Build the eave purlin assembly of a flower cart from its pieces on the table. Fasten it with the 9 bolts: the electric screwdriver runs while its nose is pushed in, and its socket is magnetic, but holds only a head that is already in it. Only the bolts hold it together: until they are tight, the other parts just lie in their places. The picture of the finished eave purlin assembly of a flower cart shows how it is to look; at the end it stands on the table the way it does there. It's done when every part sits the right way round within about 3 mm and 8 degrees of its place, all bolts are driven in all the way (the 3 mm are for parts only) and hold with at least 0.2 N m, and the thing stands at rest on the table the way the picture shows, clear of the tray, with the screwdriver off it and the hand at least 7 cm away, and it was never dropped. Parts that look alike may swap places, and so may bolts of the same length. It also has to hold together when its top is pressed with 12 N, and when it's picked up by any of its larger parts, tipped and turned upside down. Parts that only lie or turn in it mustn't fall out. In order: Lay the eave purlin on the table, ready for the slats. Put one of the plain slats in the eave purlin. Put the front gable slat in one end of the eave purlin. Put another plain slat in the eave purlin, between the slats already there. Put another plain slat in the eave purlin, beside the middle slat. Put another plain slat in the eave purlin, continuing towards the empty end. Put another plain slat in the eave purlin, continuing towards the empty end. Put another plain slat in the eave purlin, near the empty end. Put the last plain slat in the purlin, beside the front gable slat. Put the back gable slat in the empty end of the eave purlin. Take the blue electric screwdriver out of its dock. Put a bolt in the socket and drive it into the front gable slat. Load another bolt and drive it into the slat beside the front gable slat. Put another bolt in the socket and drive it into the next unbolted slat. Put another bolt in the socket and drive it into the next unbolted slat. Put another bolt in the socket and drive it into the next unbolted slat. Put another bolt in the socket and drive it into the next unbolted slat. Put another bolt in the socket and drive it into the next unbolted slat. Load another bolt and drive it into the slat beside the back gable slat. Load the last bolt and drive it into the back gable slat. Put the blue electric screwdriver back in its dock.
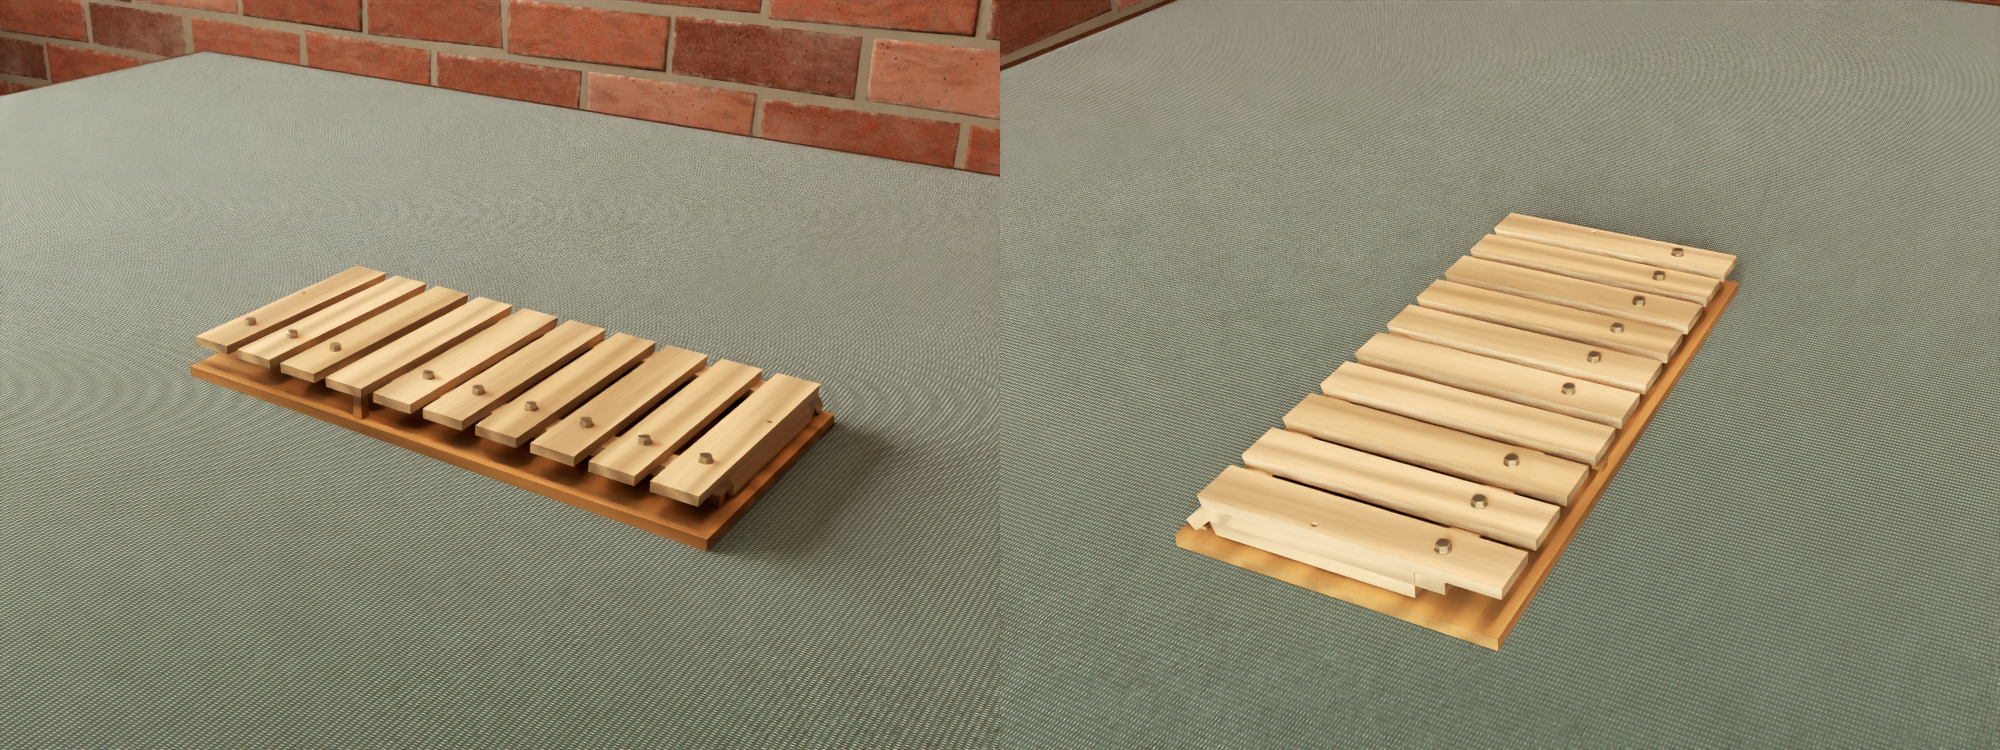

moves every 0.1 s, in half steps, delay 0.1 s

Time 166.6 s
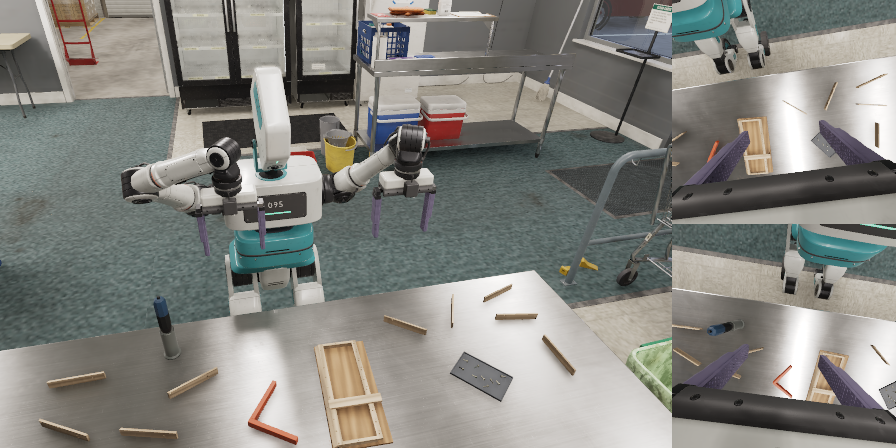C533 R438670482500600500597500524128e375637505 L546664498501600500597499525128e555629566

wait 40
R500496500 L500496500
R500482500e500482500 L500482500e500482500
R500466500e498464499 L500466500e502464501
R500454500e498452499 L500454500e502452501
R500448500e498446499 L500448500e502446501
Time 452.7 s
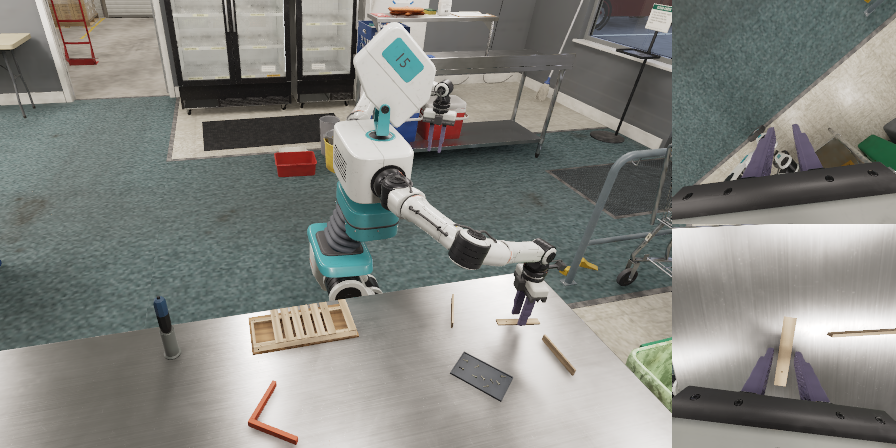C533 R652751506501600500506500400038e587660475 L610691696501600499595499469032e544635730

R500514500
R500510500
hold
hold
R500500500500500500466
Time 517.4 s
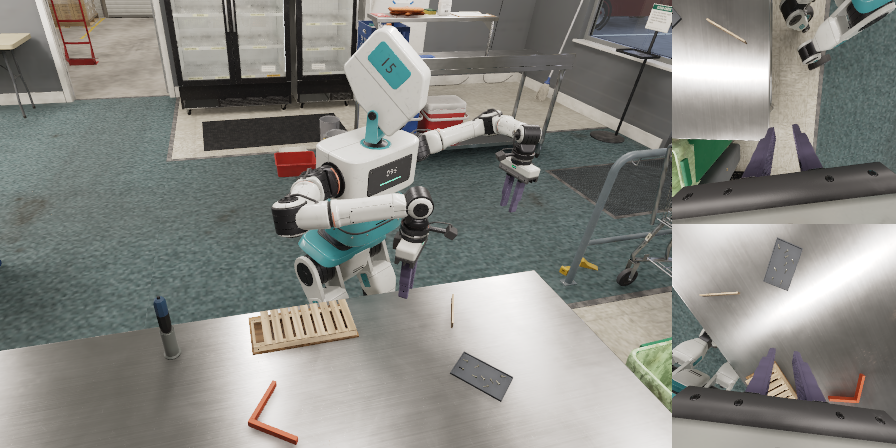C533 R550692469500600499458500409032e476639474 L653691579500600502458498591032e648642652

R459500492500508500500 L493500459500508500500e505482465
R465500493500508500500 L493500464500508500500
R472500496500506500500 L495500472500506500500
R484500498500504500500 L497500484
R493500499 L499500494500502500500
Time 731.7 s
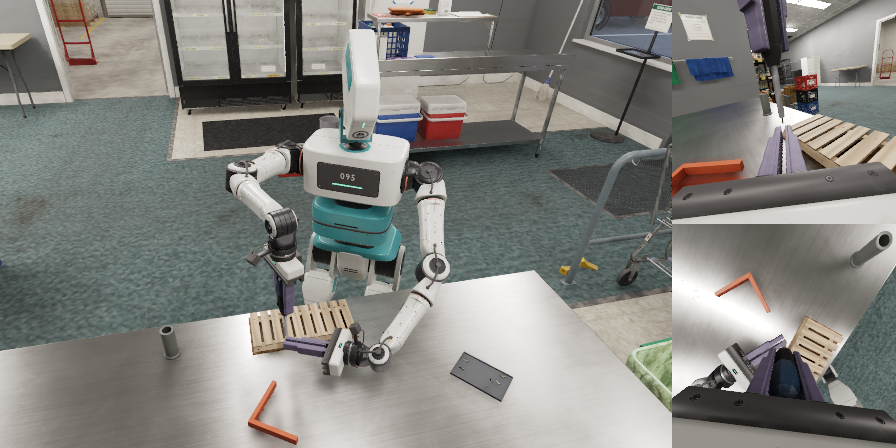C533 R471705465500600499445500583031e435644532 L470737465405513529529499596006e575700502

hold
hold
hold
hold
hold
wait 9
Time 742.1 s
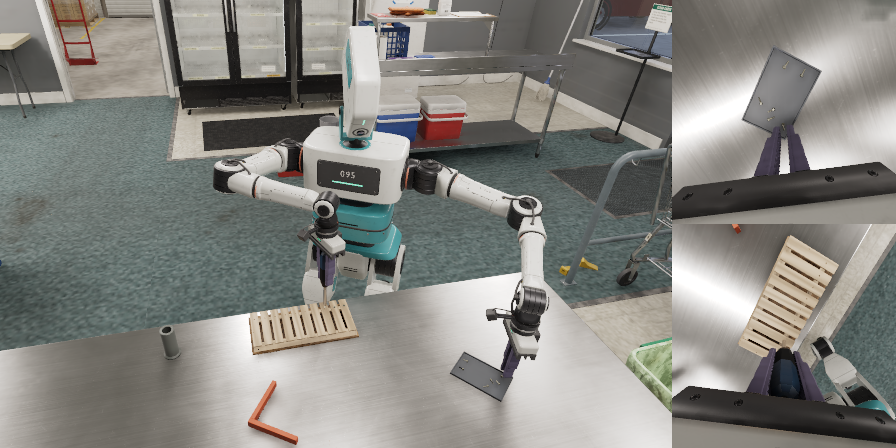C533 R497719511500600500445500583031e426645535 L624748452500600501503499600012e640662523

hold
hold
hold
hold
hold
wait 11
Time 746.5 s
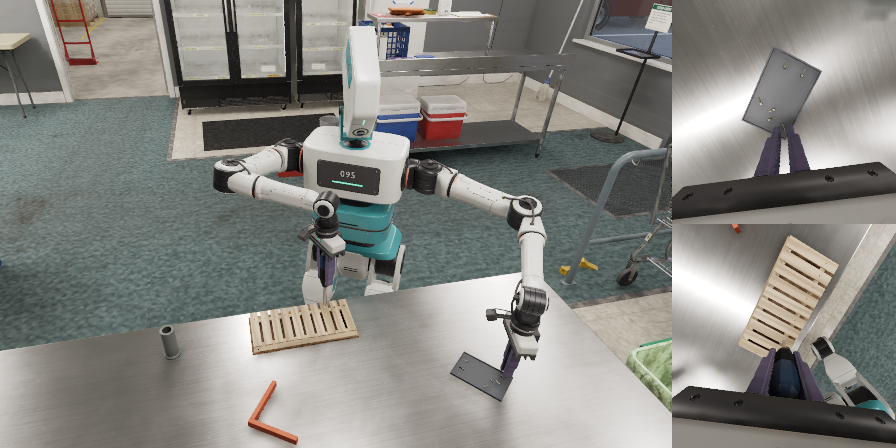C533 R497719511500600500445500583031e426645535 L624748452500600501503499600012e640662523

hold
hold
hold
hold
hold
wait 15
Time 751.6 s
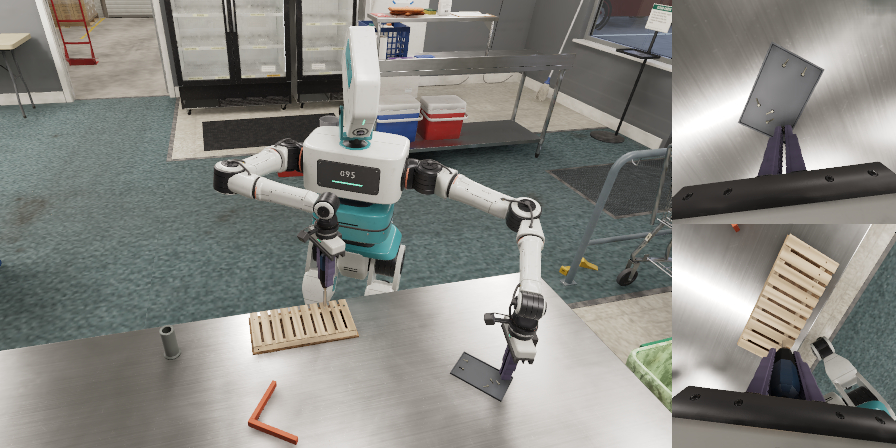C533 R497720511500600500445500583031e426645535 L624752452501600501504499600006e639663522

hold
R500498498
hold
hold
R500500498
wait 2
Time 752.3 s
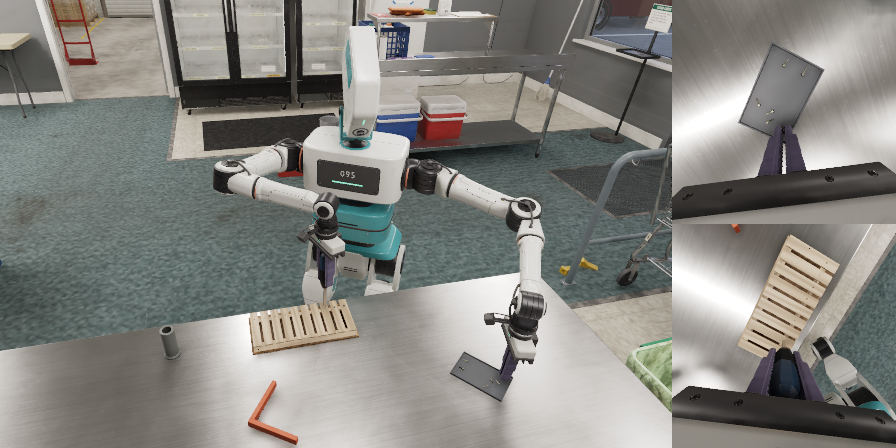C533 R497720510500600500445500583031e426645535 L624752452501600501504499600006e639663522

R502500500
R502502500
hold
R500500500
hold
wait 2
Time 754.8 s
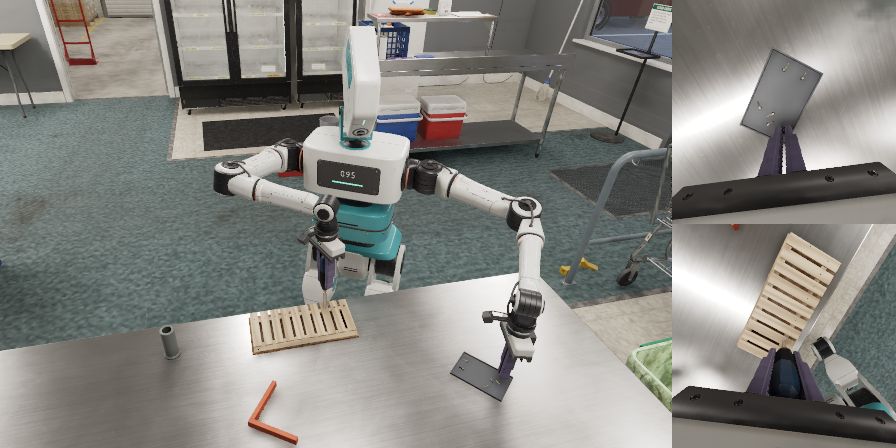C533 R497722510500600500445500583031e426646535 L622750452501600501504499600006e639663523

R500512500 L467496510
R500510500 L464500512
L469506510
L477510505502502502509
L488510503
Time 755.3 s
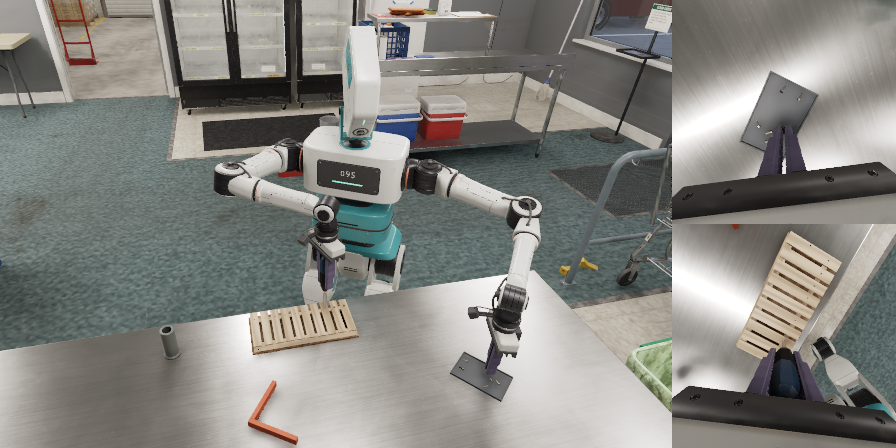C533 R497723510500600500445500583031e426647535 L613750455501600501504499600006e639663523

R500508500 L496508500500500500515
L498506500498500500504
L500502500500500500500
R500508500
L500500498
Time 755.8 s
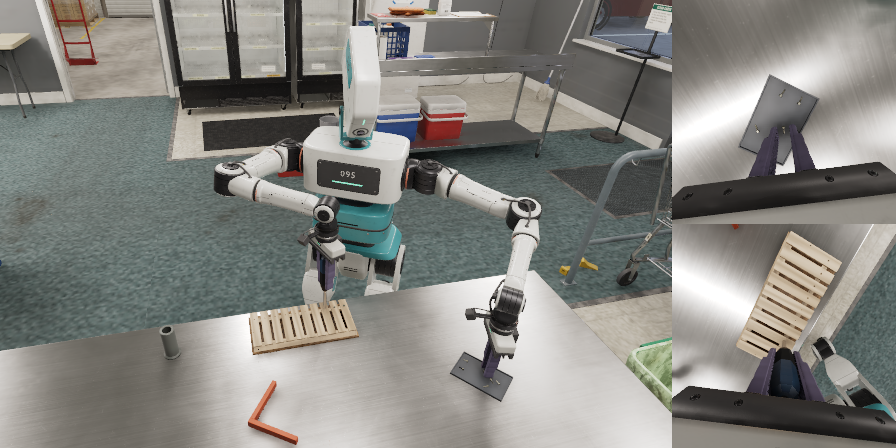C533 R497723510500600500445500583031e426647535 L613752455500600501504499600021e639663522

hold
L500500500500500500503
L500500500
hold
hold
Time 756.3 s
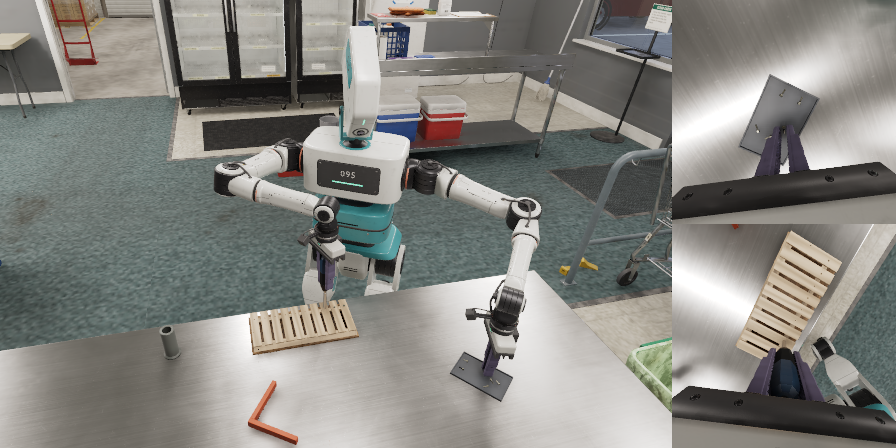C533 R497723510500600500445500583031e426647535 L613752455500600501504499600013e639663522

R500508500 L502502498
L504502499
L506504501
L508504501
R500508500 L508506499
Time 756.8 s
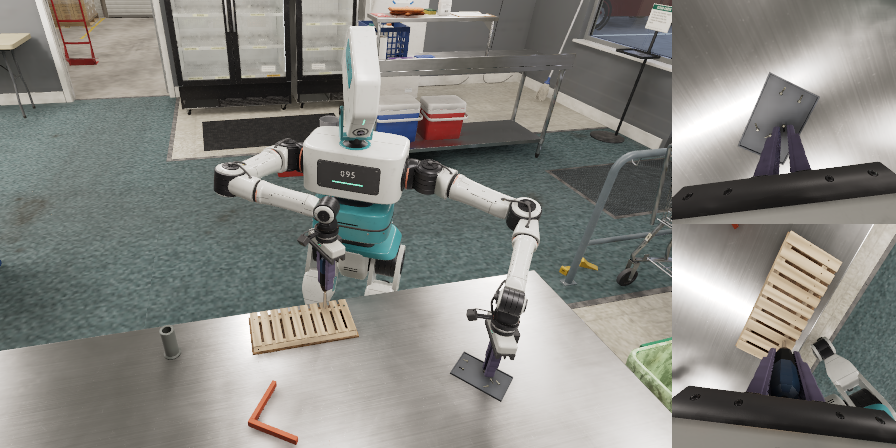C533 R497723510500600500445500583031e426647535 L614752455500600501504499600013e639663522

L506506499
hold
L500502500
L500502500500500500496
hold
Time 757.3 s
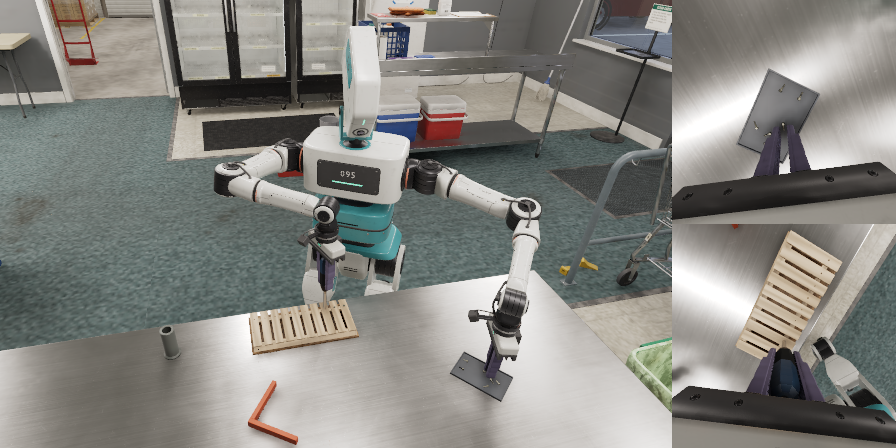C533 R497723510500600500445500583031e426647535 L615753455500600501504499600013e639664522

R500508500
hold
L500502500500500500492
hold
hold
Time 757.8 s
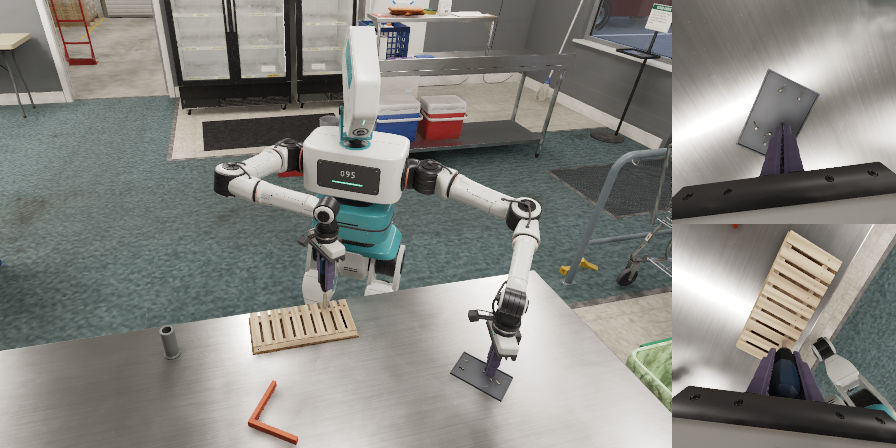C533 R497723510500600500445500583031e426647535 L615753455500600501504499600002e639664523

hold
hold
R500508500
hold
L500498500
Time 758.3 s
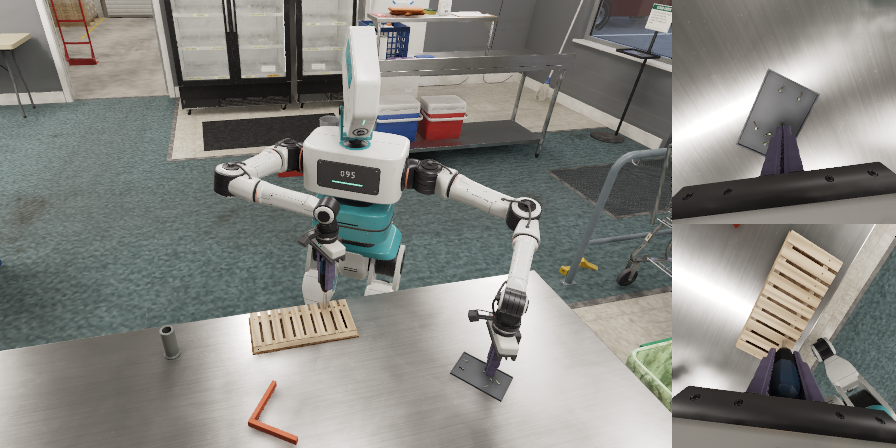C533 R497724510500600500444500583031e426647535 L615753455500600501504499600002e639664523

L498488502
R500508500 L492476501500500502500
L477466507501502506500
L458458515504504513500
L439458525506504517500
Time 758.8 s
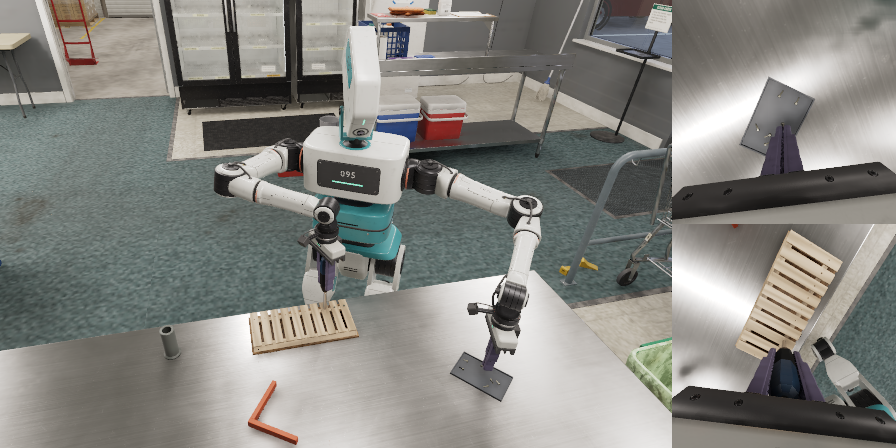C533 R497724510500600500445500583031e426647535 L612748456498600501505499600002e640662524

L421462533507504523500
L409470539507506527500
L402476540507508527500
L400484542507508527500
L400488542508506529500e500498500
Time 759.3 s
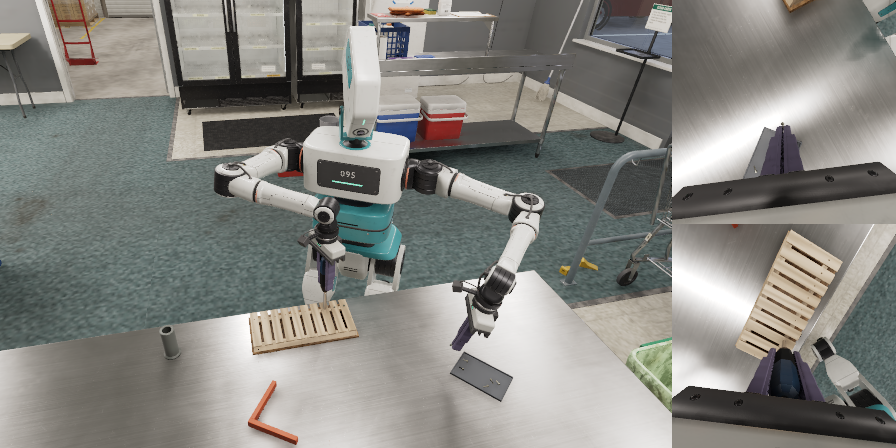C533 R497724510500600500445500583031e426647535 L588738466476597508512495599002e642661526

L400490544507506529500
L400490544505506529500
L398492544507506529500
L398492542506506531500
L400492542504506531500
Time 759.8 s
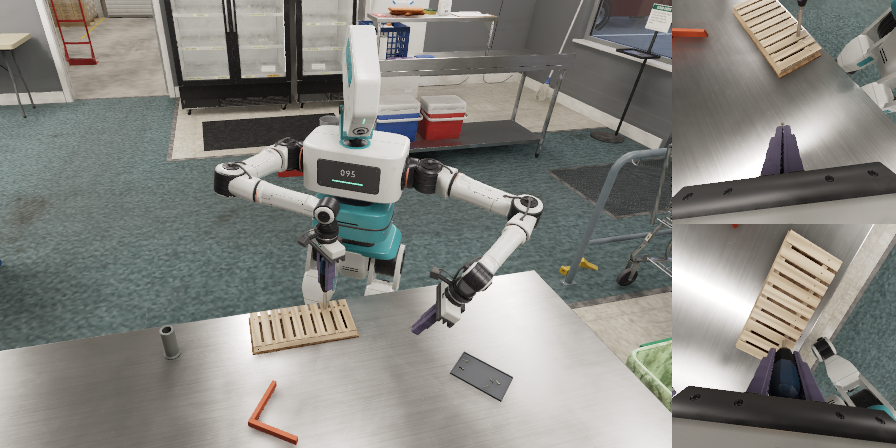C533 R497724510500600500445500583031e426647535 L560736479452586516519493598002e641663525

L402490540505506529500e490508487
L402494540505506529500
L404500541503504529500
L408510541503504529500
L413516538503504527500
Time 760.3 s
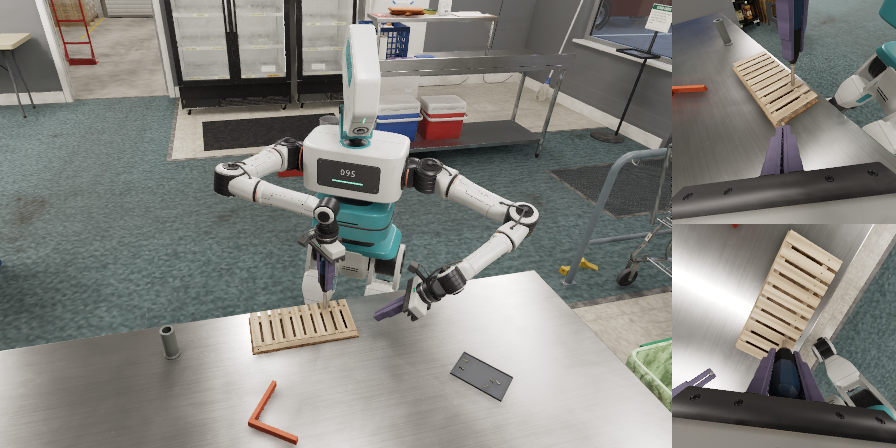C533 R497724510500600500445500583031e426647535 L533735490432570521526496596002e637667521

L426522531501504522500e475530477
L441528523502502516500
L458530513501500508500
L473532509500500504500
L485530504
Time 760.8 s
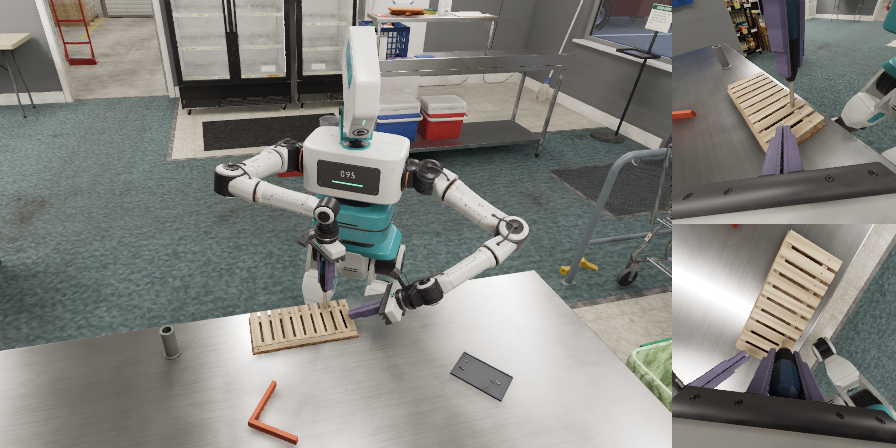C533 R497724510500600500445500583031e426647535 L516741497422558524529498596002e631675515

L494524501
L498516500
L500508500
L500508500
hold
hold
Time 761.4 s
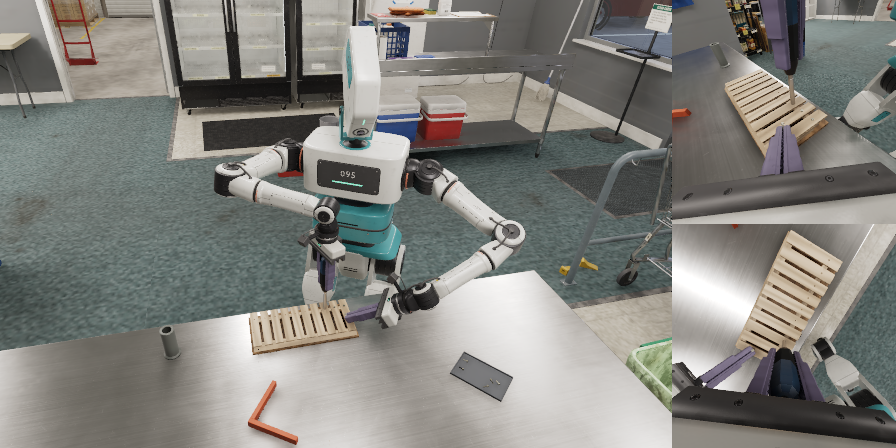C533 R497724510500600500445500583031e426647535 L514745497422557524529499596002e629678514

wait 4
R500506500
R500502500
R500496500
R500488500
R498480498
R499468496 L502506500
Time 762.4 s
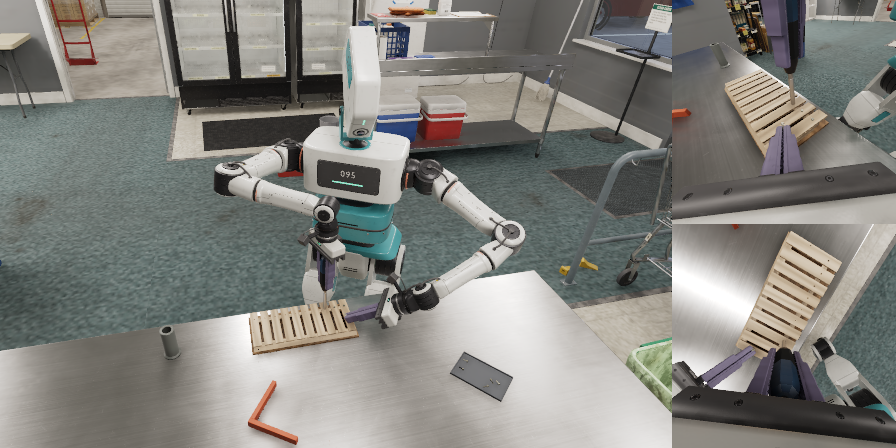C533 R497723510500600499445500583031e426647535 L514745497422557524529499596002e629678514

R492464487 L502504500
R485458474 L502498500
R477454457 L506488499
R469452442 L510474497
R462452431 L507464493502500502500
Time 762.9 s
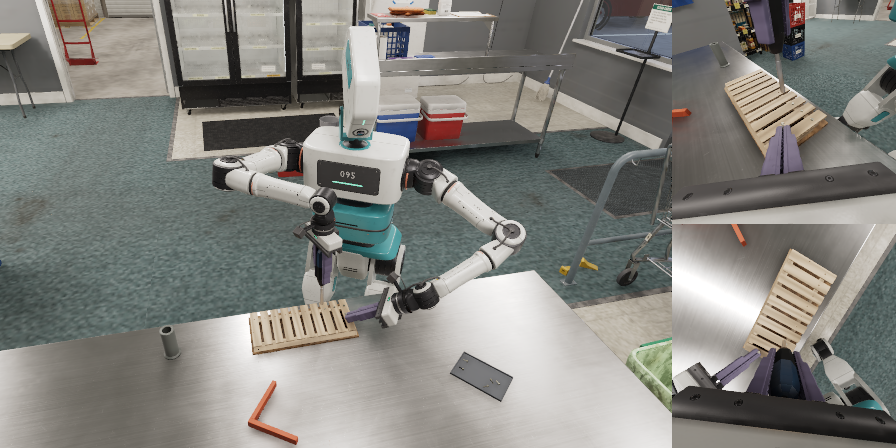C533 R494713505500600500445500583031e425643536 L515744497422558524529499596002e629677515

R457456422 L498458486501500504500
R454462418 L481456475503500508500
R452464416 L460460465504500515500
R454470416 L441472456506500519500
R456480418 L426482447506500521500
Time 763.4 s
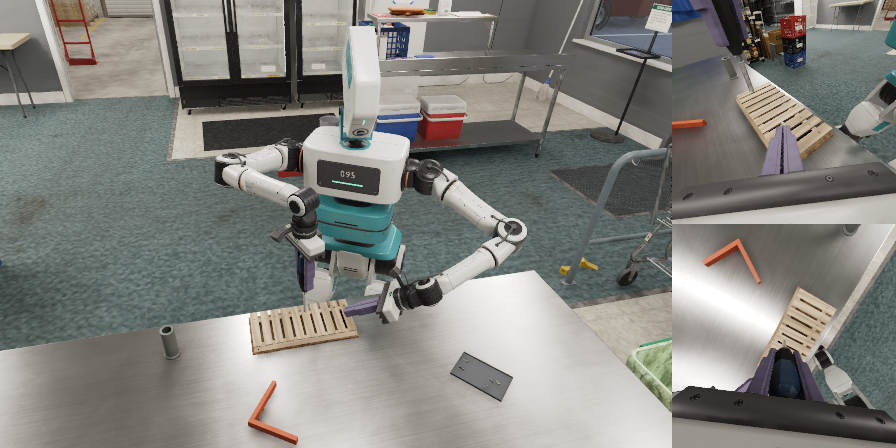C533 R482701483500600501445500583031e428640535 L511733492419552525529499596002e628676513

R462492431 L419492442507500523500
R471504444 L417500439507498525500
R480510463 L417506439507498525500e406552474
R490514481 L419510438505498525500
R497512492 L424516444505498523500
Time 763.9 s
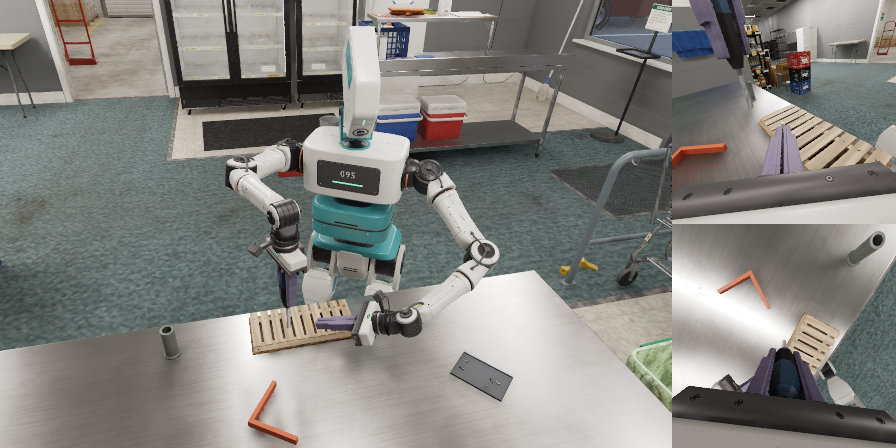C533 R472700467500600500445500583031e436641532 L490732476410531529530498595002e606690504

R500508498 L431520453506498519500
L442520465504498515500
L454518478503498510500
R500498500 L471512490501498506500
L484506498
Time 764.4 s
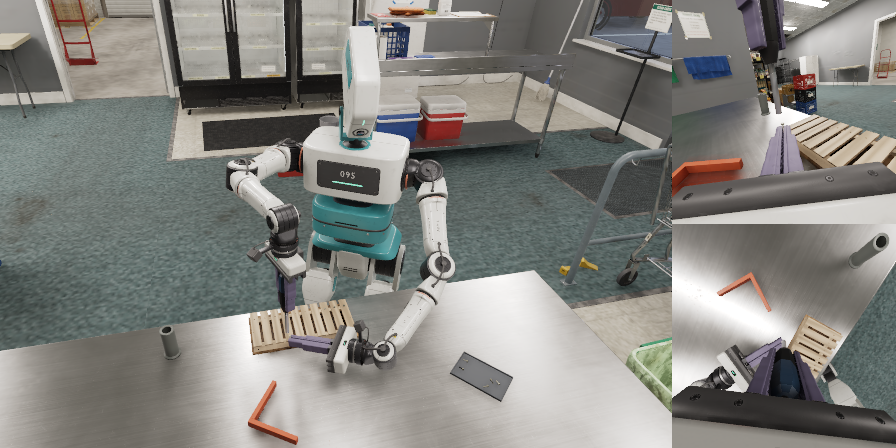C533 R472702465499600499445500583031e436642531 L472736465406513530530498595002e576699503

hold
hold
L500500500
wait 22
R498502500
R496506500
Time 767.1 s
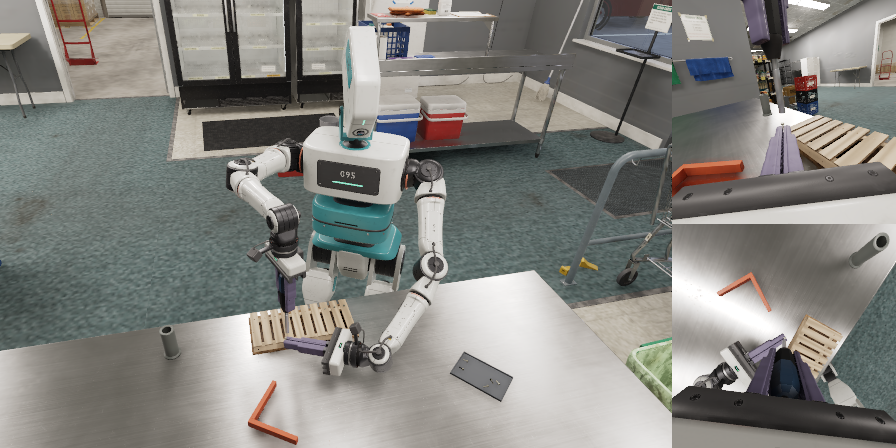C533 R472702465500600499445500583031e436642531 L470737465405513530530499595002e573699503

R494512499
R494514499
R496514500
R500512500
R500510500
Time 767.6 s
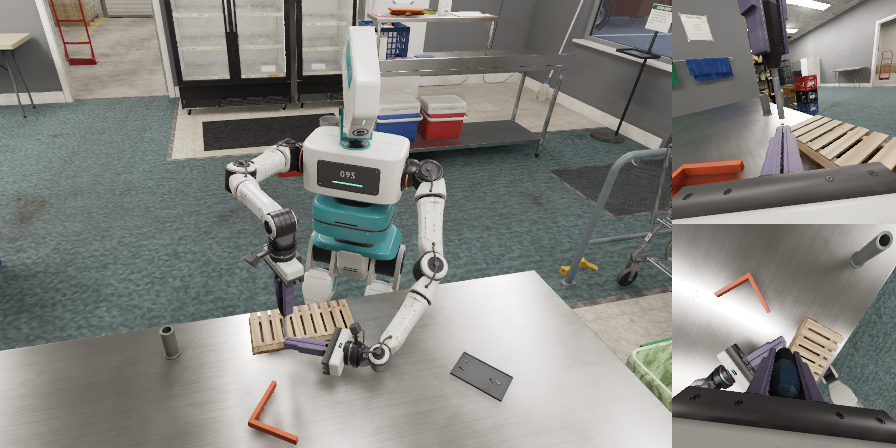C533 R471705465500600499445500583031e435644531 L470737465405513530530499595002e573699503

R500506500
hold
R500500500
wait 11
R500502500
R500506500
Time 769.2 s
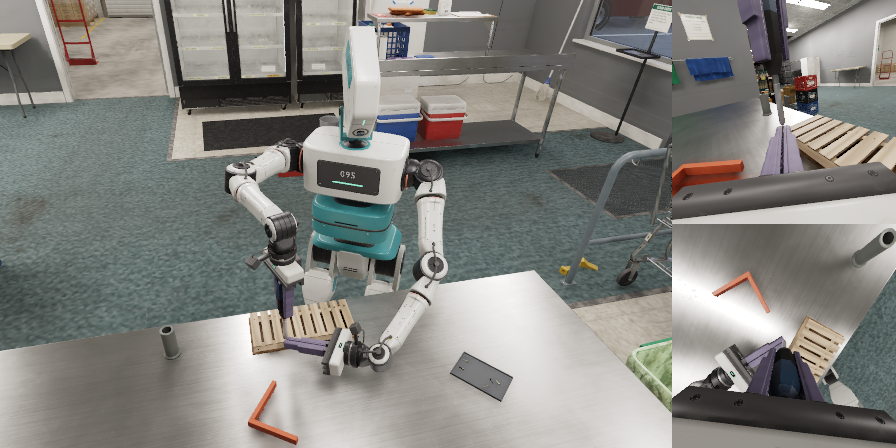C533 R471707465499600500445500583031e435645531 L470737465405513530530499595002e573699503

R500508500
R500508502
R500510502
R500510500
R500512500
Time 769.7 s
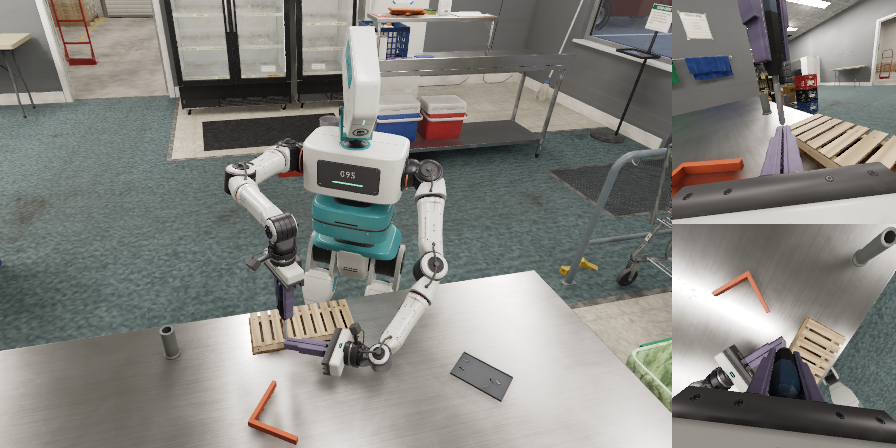C533 R471708465499600499445500583031e434645531 L470738465405514530530499596002e573699503

R500512500
hold
hold
R500502502
R500496502
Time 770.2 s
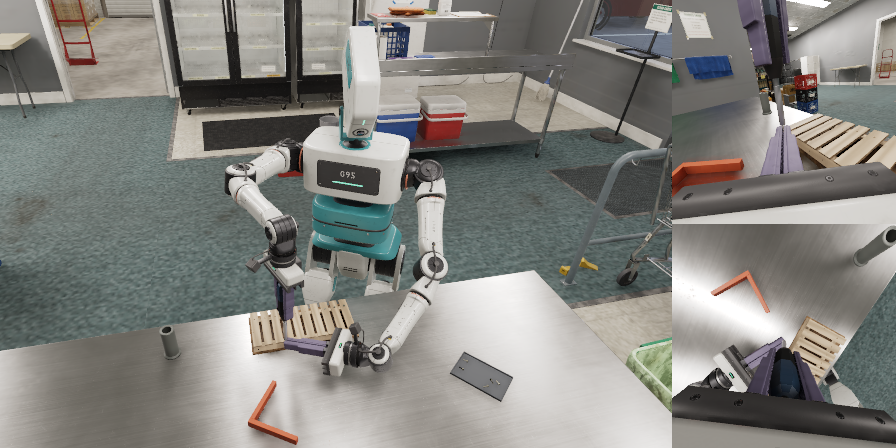C533 R471709465499600500445500583031e435646531 L470737465405514530530499595001e573699503

R500496500
R500500500
hold
hold
hold
hold
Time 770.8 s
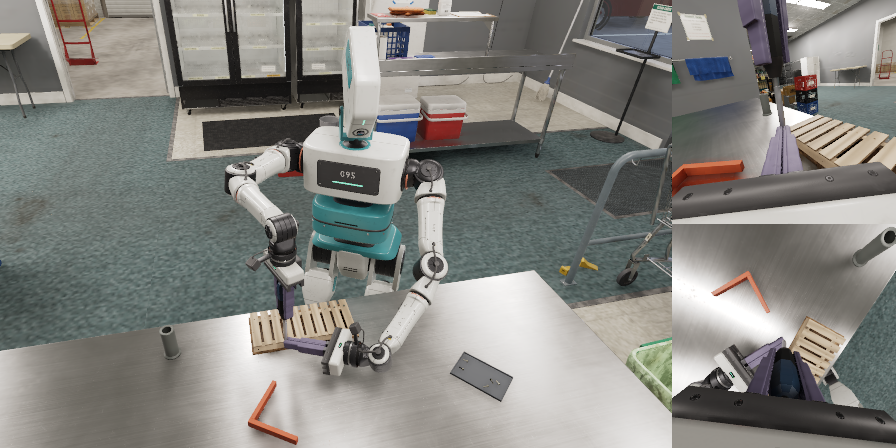C533 R471708465499600499445500583031e435645531 L470737465405513530530499595000e573699503

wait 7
L500498500500500500514
L500498500500500500513
hold
hold
hold
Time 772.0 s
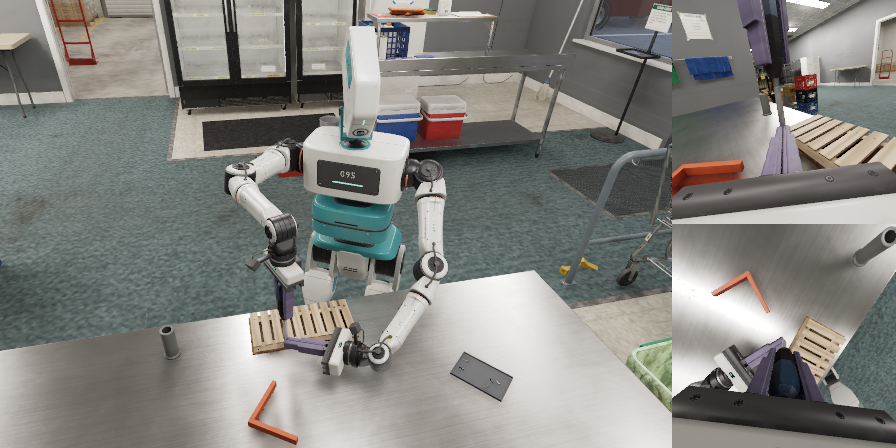C533 R471709465500600499445500583031e434645531 L470737465405513530530499595006e573699503

hold
hold
hold
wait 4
R500496500
R500492500
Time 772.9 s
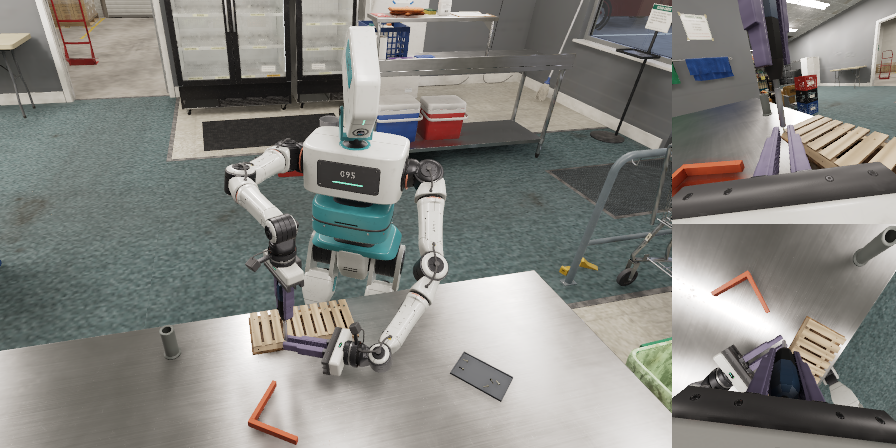C533 R471709465500600499445500583031e434646531 L470737465405513530530499595013e573699503

R500486500
R502480500
R502478500
R502480500
R500486500
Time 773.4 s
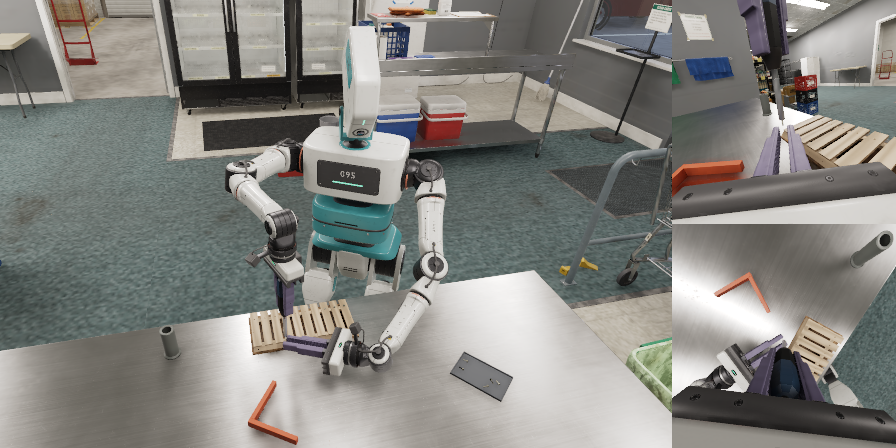C533 R471705465499600499445500583031e435644531 L470737465405513530530499595013e573699503

hold
hold
hold
hold
hold
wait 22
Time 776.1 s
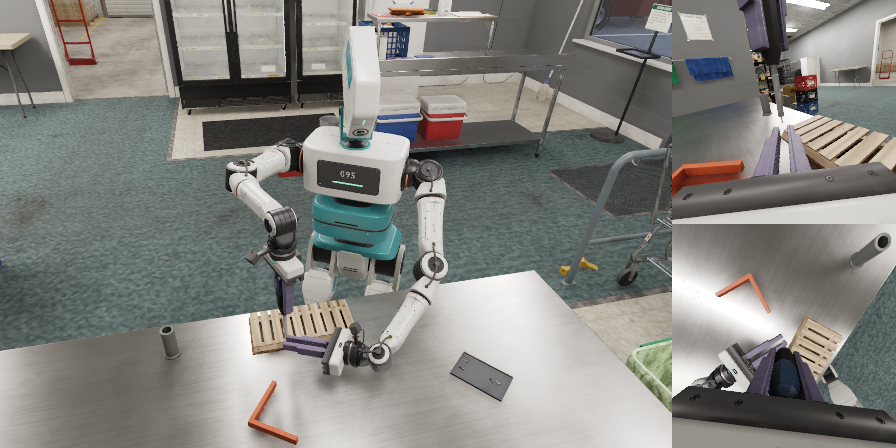C533 R471704465500600499445500583031e435643531 L470737465405513530530499595013e573699503

hold
hold
hold
hold
hold
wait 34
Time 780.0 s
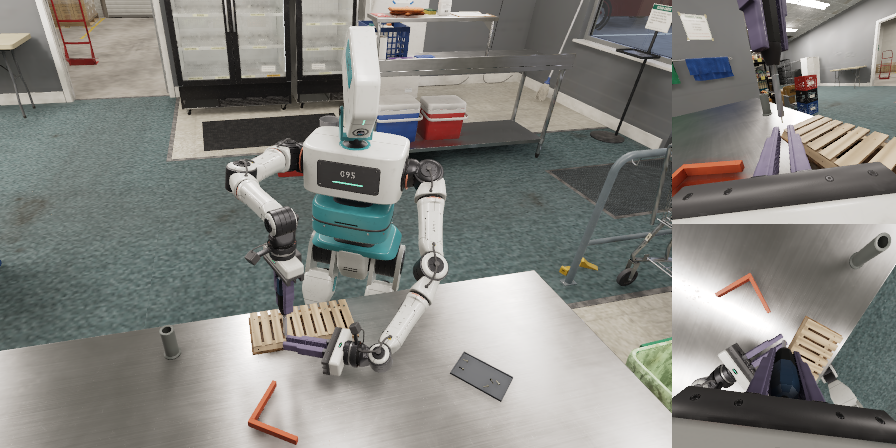C533 R471704465500600499445500583031e435643531 L470737465405513530530499595013e573699503

hold
hold
hold
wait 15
R501496506 L506500499
R504496515 L514500498
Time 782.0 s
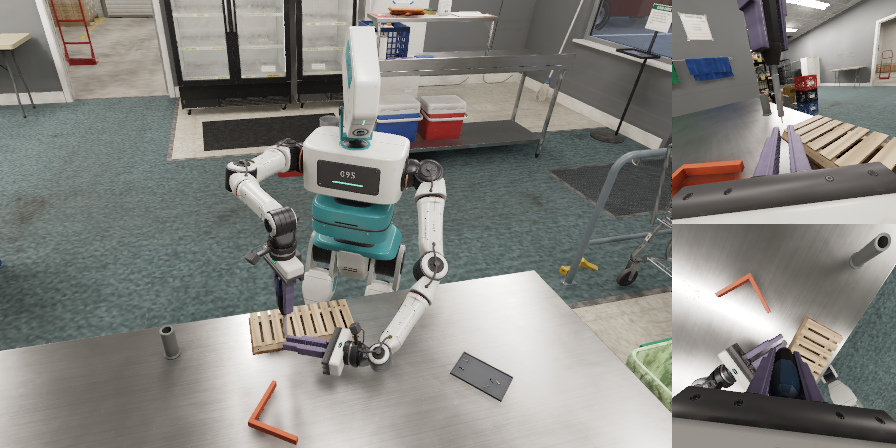C533 R471704465499600499445500583031e435643531 L470737465405513530530499595013e573699503

R508494529 L523496495
R513494546 L531490492
R516498564 L541484491507498495500
R521502579 L551478492514494486500
R522508587 L561476493523492477500
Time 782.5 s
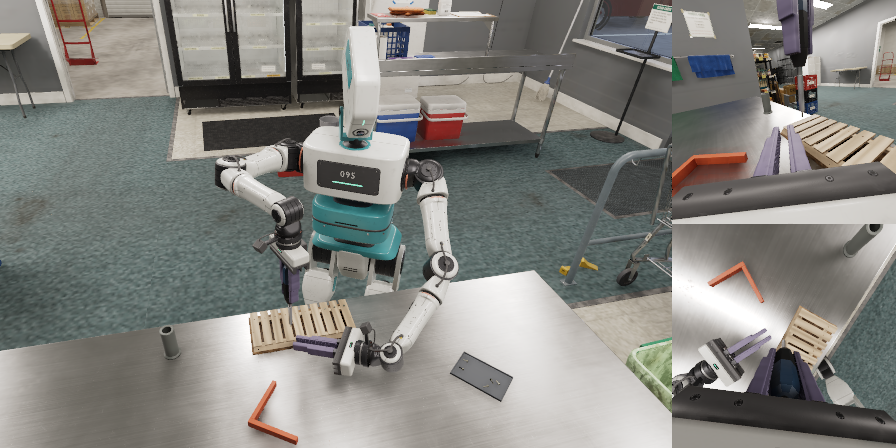C533 R474704477499600499445501583031e427642535 L479734463405515529528494596013e580698502

R523516591 L569476494532490468500
R522524587 L577482497539486460500
R520528581e474502517 L585490498544482455500e577426495
R516530566 L589498499544478455500
R512530550502500498500 L591502497544476455500
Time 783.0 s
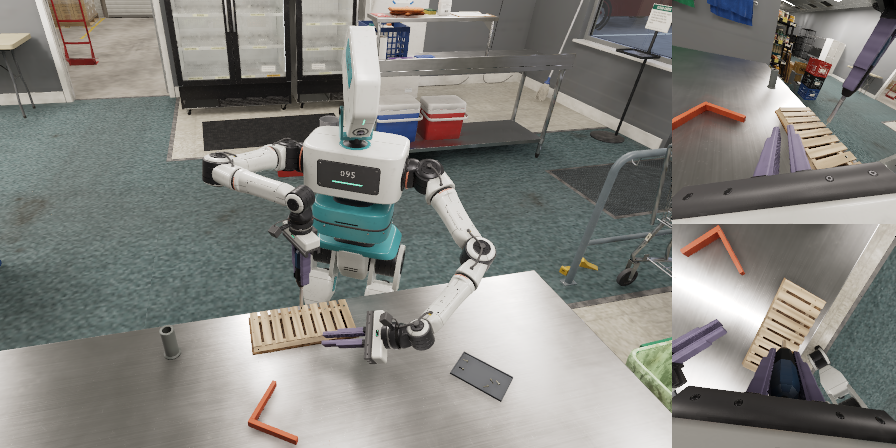C533 R480709500500600499445501583031e417642541 L500730461411539525506456590013e604684501

R508530531 L591506497542472455500
R504526517 L591508497540468455500
R501522508 L591510497538464456500
R500518504 L593510497536462456500e535444514
R500510500 L593510497533460458500
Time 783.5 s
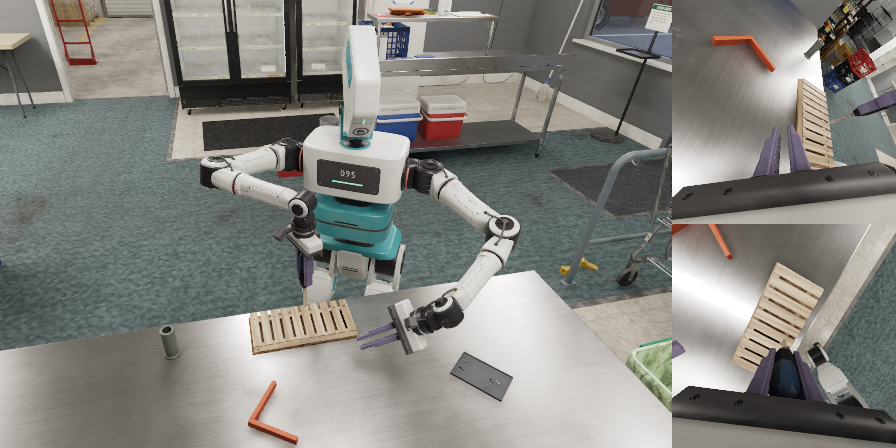C533 R481717507500600500445501583031e415645542 L525732461426565519458434562013e619667504

R500506500 L593510497531458458500
L595510498529454459500
L593508495525450461500
L593508497523450461500
L593508497521450460500e514466516
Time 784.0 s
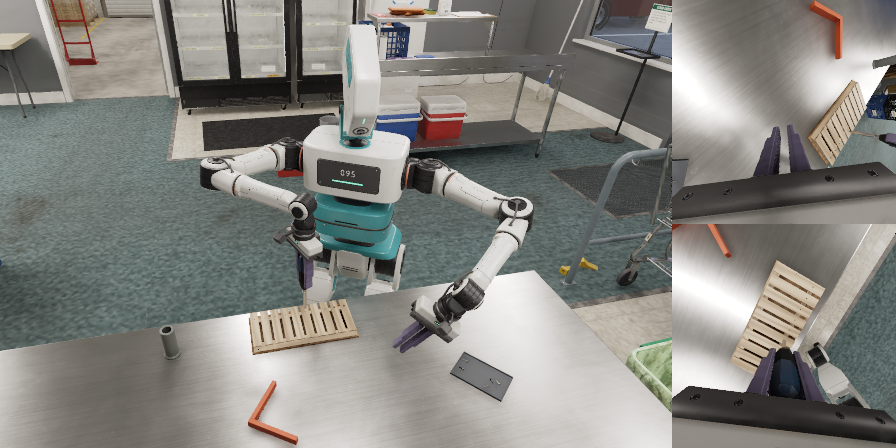C533 R481719507501600500445501583031e414646542 L551734460449585512417447516013e627656510

L595510498517448460500
L595512496513444461500
L593518495510442465500
L593522497506442466500e516502516
L587524497502446468500
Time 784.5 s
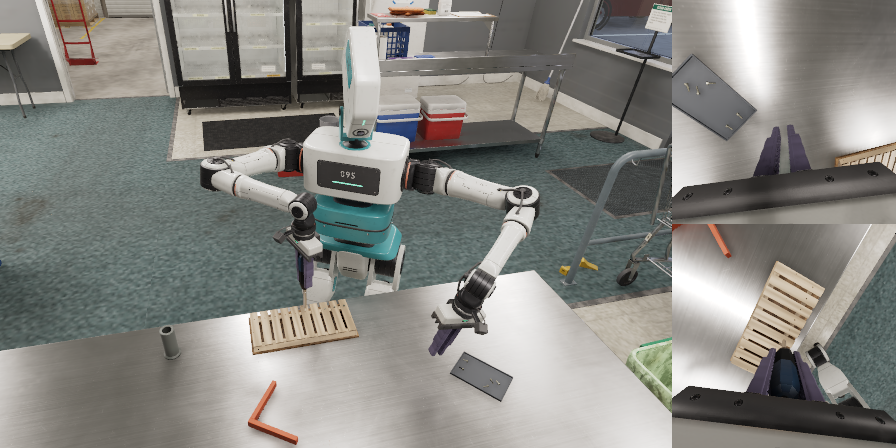C533 R481719507501600500445501583031e414647542 L577738459477597504409480463013e632650515

L579526500500450470500e511512509
L561526499499460476500
L544528499500472484500
L526526499501484490500
L510522501
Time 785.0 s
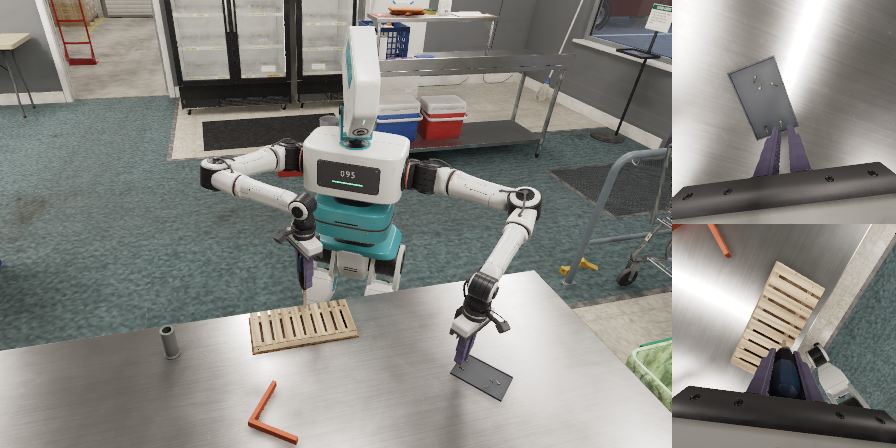C533 R481719507500600500445501583031e414647542 L594745459498600499427498432013e635652517

L502516500
L500510500
hold
hold
L500500500
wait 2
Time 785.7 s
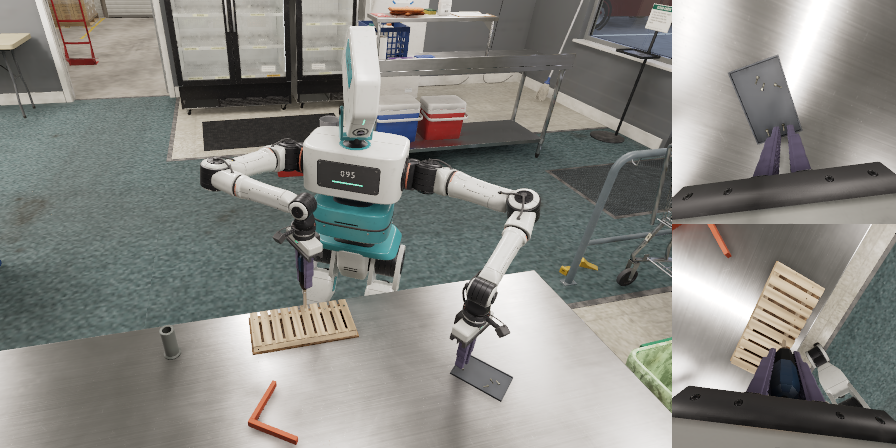C533 R481719507500600500445501583031e414647542 L595748459499600500427499431013e634653516

hold
hold
hold
hold
hold
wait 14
